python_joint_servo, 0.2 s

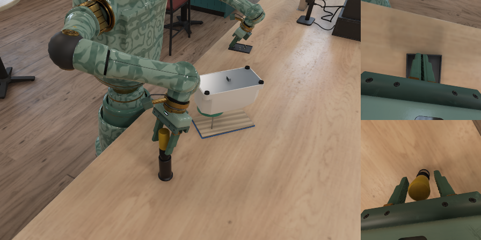R joints 125 57 -125 97 -126 111 -67, 489 -423 149, -14 -32 -94, -92 39 0, 56. L joints 41 73 -44 94 127 -130 -118, 346 483 18, -46 2 -89, 4 100 0, 3. Torso joints 246. Base. Camera 834 -935 786, -37 65 -66, 87 50 1
right.servo_j([2.178, 0.998, -2.181, 1.700, -2.204, 1.942, -1.168])
right.gripper.move(0.056)
left.servo_j([0.712, 1.267, -0.777, 1.645, 2.222, -2.269, -2.067])
left.gripper.move(0.003)
torso.move(0.246)
base.move(0.000, 0.000, 0.000)

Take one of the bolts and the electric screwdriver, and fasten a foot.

right.servo_j([2.178, 0.997, -2.181, 1.699, -2.203, 1.942, -1.169])
right.gripper.move(0.020)
left.servo_j([0.708, 1.266, -0.775, 1.644, 2.217, -2.264, -2.071])
left.gripper.move(0.000)
